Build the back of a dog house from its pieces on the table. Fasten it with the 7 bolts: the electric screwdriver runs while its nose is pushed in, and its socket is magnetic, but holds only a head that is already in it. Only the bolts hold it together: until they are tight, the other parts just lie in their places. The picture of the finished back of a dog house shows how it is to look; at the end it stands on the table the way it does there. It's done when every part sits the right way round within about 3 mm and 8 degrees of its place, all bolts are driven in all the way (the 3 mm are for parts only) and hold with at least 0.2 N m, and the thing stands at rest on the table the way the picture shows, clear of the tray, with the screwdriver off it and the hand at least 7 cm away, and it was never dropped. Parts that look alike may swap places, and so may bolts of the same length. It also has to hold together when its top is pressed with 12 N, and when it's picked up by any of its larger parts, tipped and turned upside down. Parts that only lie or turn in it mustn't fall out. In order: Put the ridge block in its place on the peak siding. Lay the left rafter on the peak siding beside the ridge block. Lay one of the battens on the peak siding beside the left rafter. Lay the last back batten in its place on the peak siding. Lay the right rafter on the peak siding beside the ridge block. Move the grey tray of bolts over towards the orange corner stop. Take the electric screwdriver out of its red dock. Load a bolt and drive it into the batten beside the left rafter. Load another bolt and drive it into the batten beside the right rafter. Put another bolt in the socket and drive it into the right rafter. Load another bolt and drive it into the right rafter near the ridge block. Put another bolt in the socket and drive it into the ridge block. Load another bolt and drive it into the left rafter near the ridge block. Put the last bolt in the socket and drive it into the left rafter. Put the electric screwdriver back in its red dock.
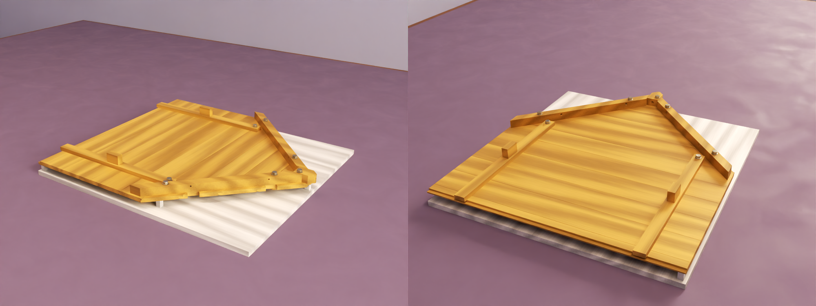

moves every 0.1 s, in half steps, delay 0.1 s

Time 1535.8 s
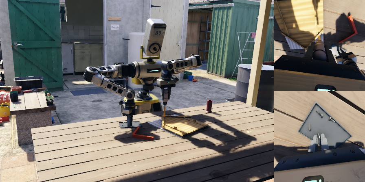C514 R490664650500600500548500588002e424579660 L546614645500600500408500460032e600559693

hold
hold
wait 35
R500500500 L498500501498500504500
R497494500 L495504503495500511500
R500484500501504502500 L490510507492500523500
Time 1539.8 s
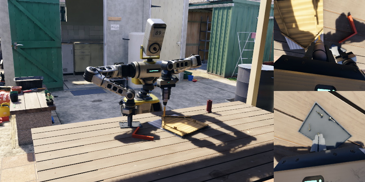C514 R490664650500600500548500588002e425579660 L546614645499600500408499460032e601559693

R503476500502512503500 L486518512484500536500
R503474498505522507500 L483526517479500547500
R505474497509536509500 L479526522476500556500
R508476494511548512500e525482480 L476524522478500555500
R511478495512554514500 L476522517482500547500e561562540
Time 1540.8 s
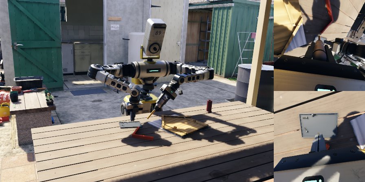C514 R494652648493597523594499533002e433574654 L536626651439575474431434470032e629582706

R524492493520560501500
R526492491519560499500 L500500500
R524494493519560496500
R524498493520560493500
R525502490519560492500e485508510
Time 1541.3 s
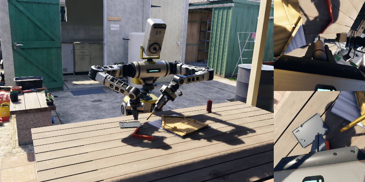C514 R501650646511591541597499475002e433576654 L536628651439575474431434470032e628583706

R526502489517560490500 L500498500
R525500487516560488500
R524502488514560488500
R524506488512558486500
R522508489510550486500
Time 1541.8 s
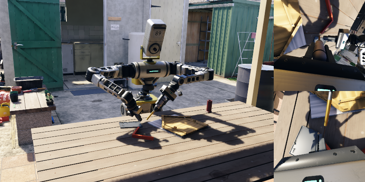C514 R508650643544581539567500426002e427580658 L536627651439575474431434470032e628583706

R518508494506538488500
R517506500503524493500
R512504504502512496500
R507502503
R504502502500502500500e503494498
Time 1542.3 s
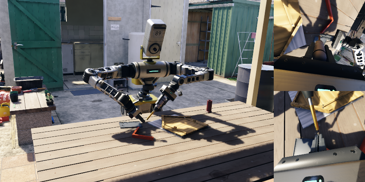C514 R513652642561574527540500408002e423583662 L536628651439575474431434470032e628583706

hold
hold
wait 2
R500498500
hold
hold
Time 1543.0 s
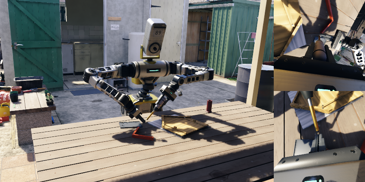C514 R513652642562574527539500408002e423582661 L536628651439575474431434470032e628582706

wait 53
L497498500
L493498497
L493498497
L493500497
hold
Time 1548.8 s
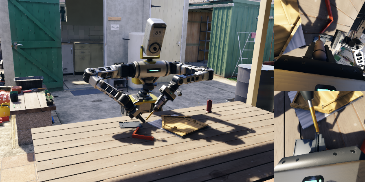C514 R513652642562574527539500408002e423582661 L535627650439575474431434470032e628582705

L497500500
L499500498
L498502497
L496500498
R500496500 L496498498
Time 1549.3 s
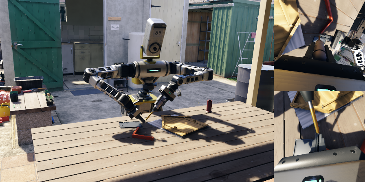C514 R513653642561574526539500408002e423582661 L534628650439575474431434470032e627582704

L496498498
L494498499
hold
L494500499
L496502501
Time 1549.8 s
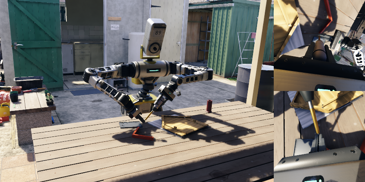C514 R513653642561575526539500408002e423582662 L533627649440575474431434470032e626582704

R504498502 L498502504
L500504503
hold
hold
hold
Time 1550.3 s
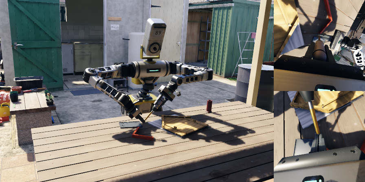C514 R513653642561575527539500408002e423582661 L533627650439575474431434470032e626582704

L499502498
hold
L497500500
L497500500
hold
hold
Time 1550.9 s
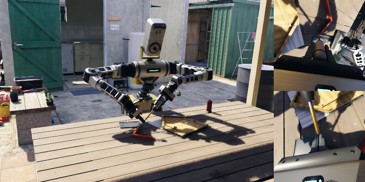C514 R513653642561575526539500408002e423582661 L533627649439575474431434470032e626582704

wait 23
L497502500483520493500
L493500500455554481500
L490500500437576473500
L492502499434584473500
L494502502433584474500
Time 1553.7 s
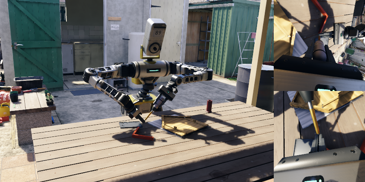C514 R513653642561575526539500408002e423582661 L532627649440576474420442514032e626583703

L495502503433584474500
L495502503434584473500e499502498
Re500500500 L495502503434582473500
L496500505452562480500
L498500504477528492500
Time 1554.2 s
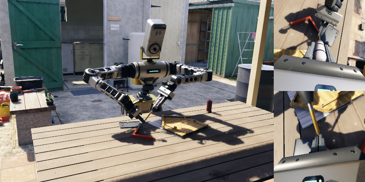C514 R513653642561575526539500408002e423582662 L531627650439575474456496590032e625584703

hold
L497502500500502500500
hold
hold
hold
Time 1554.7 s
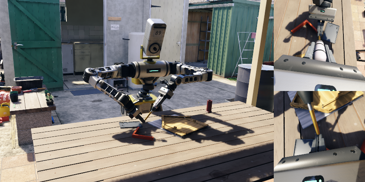C514 R513653642561574527539500408001e423582661 L531627650439575474468507594032e626584703

hold
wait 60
R500500500500500500514
R500500500500500500510
hold
hold
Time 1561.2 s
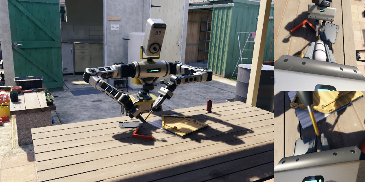C514 R513652642561574527540500408015e423582661 L531628650439575475468506595032e625584703

hold
R499498498 L501496502
R498496497 L504492502
R494494495 L507488503
R489490495 L510486503
R488486496 L513486505502496499500
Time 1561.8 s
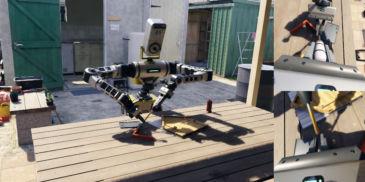C514 R512652641561574527540500408011e423582662 L532626650439575474468506595032e626583704

R489486498 L516484506502490496500
R493488497 L517486507504480492500
R496492498 L518488512507468490500
R503496500 L517490517511456485500
R513500505 L518492522514446482500
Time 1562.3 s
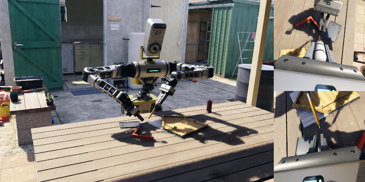C514 R510648640561574527540500408011e421581664 L536623652448579468454505589032e628577705

R534502513498500501500 L520492525517442483500
R552504522498500504500 L522492528520442486500
R569504532497500507500 L520490532521442488500
R580504537497500507500e558482454 L517488534524440488500
R587504536496500505500 L518488536526440491500
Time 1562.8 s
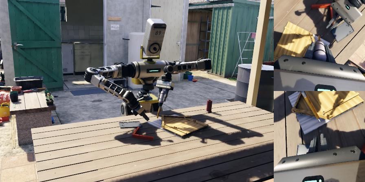C514 R521649645559576526540500408011e427580658 L542621660480591464415503553032e621564702

R589504535498500504500 L518490536525442494500
R589504535499500506500e591476455 L517490537525442497500
R585506533496502505500 L515488538524442500500e488480501
R574512528496502505500 L512488538524442503500
R559518524498500504500 L509492533522444504500
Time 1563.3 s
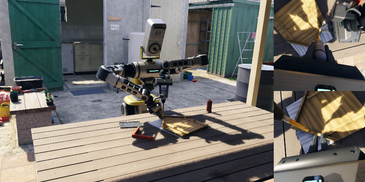C514 R545651655555580524539500408011e451573645 L547618670501599483400501500032e615557700

R539526517 L506502525519454506500
R521528509498500501500 L506508518513466505500
R508524504 L503514510510478503500
R501518502 L501516504504490502500
R499510498 L500512500501496502500
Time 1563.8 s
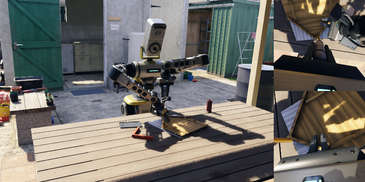C514 R555657659553582523540500408011e465573642 L548619677500600499408500462032e616558701

R499504498 L499506498
L499502498
hold
hold
hold
hold
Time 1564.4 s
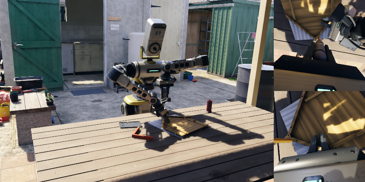C514 R555658659553582523540500408011e465574642 L548621677500600500408500460032e616559700

hold
hold
hold
hold
hold
hold
hold
L500500500
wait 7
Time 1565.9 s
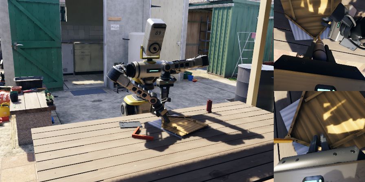C514 R555658659553582523540500408011e465574642 L548621677500600500408500460032e616559700

hold
hold
hold
hold
hold
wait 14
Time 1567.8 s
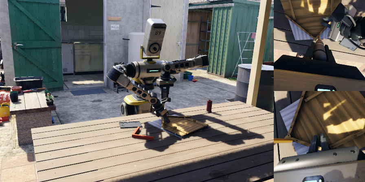C514 R555658659553582523540500408011e465574642 L548621677500600500408500460032e616559700

hold
hold
hold
hold
hold
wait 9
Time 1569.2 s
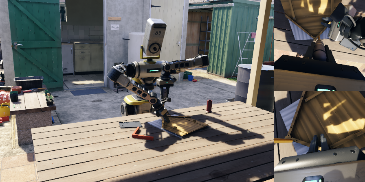C514 R555658659553582523540500408011e465574642 L548621677500600500408500460032e616559700

hold
hold
hold
hold
hold
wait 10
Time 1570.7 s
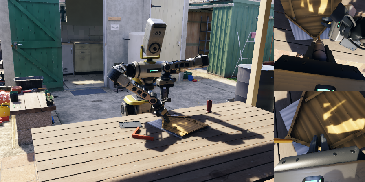C514 R555658659553582523540500408011e465574642 L548621677500600500408500460032e616559700

hold
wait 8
L502500499
L502506499
L503508500
L503506500
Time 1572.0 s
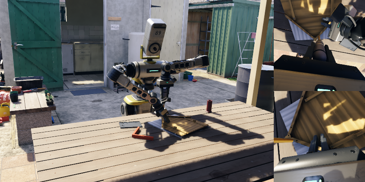C514 R555658659553582523540500408011e465574642 L548622676500600500408500460032e616559700

L500504500
hold
L498502501
L500504500
L500504500
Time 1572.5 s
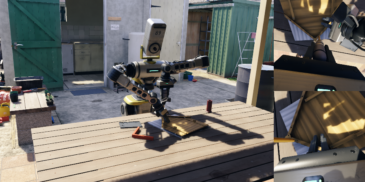C514 R555658659553582523540500408011e465574642 L548623677500600500408500460032e616560700

L501504502
hold
hold
hold
hold
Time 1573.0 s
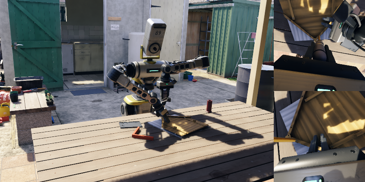C514 R555658659553582523540500408011e465574642 L549624677500600500408499460032e617561700

hold
hold
hold
hold
L500500500
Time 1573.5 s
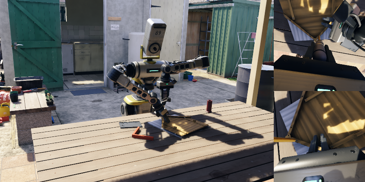C514 R555658659553582523540500408011e465574642 L549624677500600500408500460032e617561700

hold
hold
hold
hold
L500500500
L500504500
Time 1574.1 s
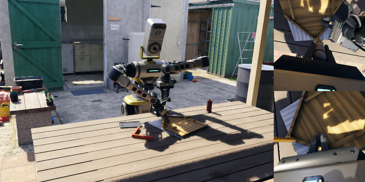C514 R555658659553582523540500408011e465574642 L549625677500600500408500460032e617561700

L500508500
L499510498
L500510500
L500512500
L500512500
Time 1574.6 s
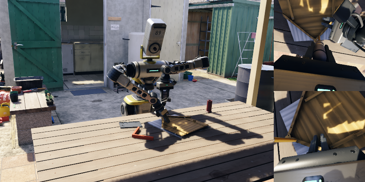C514 R555658659553582523539500408011e465574642 L548626677500600500408500460032e616561700

hold
L502510499
hold
hold
L501510502
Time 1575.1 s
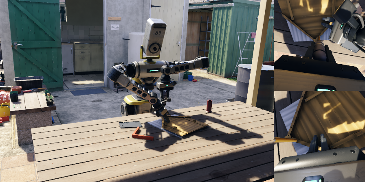C514 R555658659553582523540500408011e465574642 L548627676500600500408500460032e616562700

hold
hold
L502510499502500499500
hold
hold
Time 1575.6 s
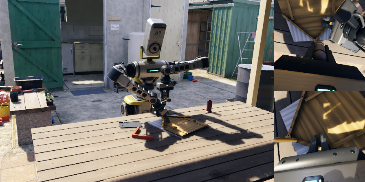C514 R555658659553582523539500408011e465574642 L548627676500600500408500460032e616562699

L501510502
hold
hold
hold
hold
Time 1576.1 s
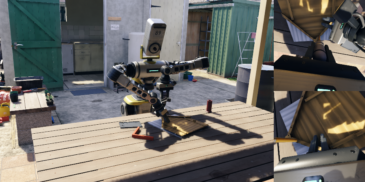C514 R555658659553582523539500408011e465574642 L548627676500600500408500460032e616562699

hold
hold
L500510500
hold
hold
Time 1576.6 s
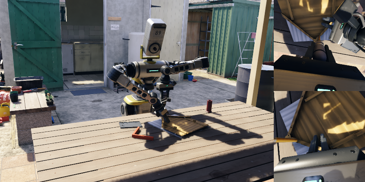C514 R555658659553582523539500408011e465574642 L548627676500600500408500460032e616562699

hold
hold
hold
hold
hold
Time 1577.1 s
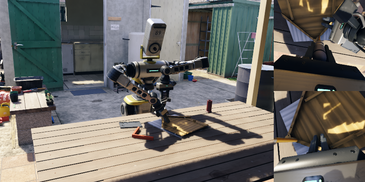C514 R555658659553582523539500408011e465574642 L548627676500600500408500460032e616562699

hold
hold
hold
hold
hold
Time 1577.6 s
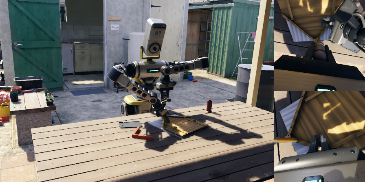C514 R555658659553582523539500408011e465574642 L548627676500600500408500460032e616562699

L501510502
hold
L500510500
hold
hold
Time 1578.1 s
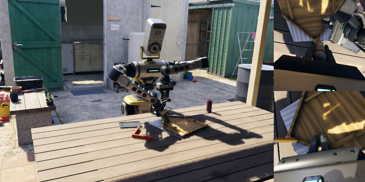C514 R555658659553582523539500408011e465574642 L548628676500600500408500460032e616562699

L501510502
hold
hold
hold
L501510502
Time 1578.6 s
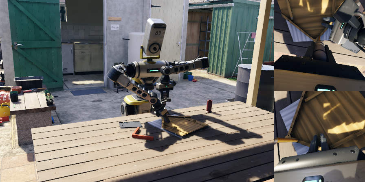C514 R555658659553582523539500408011e465574642 L548628677500600500408500460032e616562699

hold
hold
hold
hold
hold
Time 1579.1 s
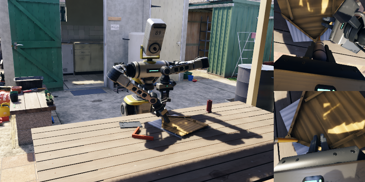C514 R555658659553582523539500408011e465574642 L548628677500600500408500460032e616562699

hold
hold
hold
hold
hold
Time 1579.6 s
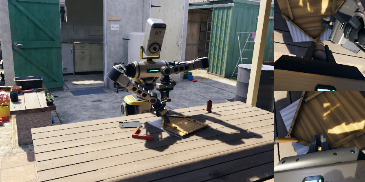C514 R555658659553582523539500408011e465574642 L548628677500600500408500460032e616562699

hold
hold
hold
hold
hold
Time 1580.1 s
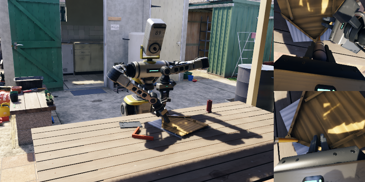C514 R555658659553582523539500408011e465574642 L548628677500600500408500460032e616562699

hold
hold
L500510500
hold
hold
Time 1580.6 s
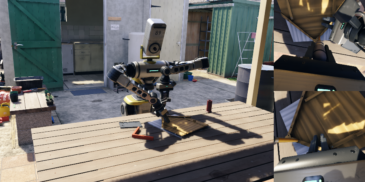C514 R555658659553582523539500408011e465574642 L548628677500600500408500460032e616563699

hold
hold
hold
L500510500
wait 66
L500506500
L500500500
L500492500
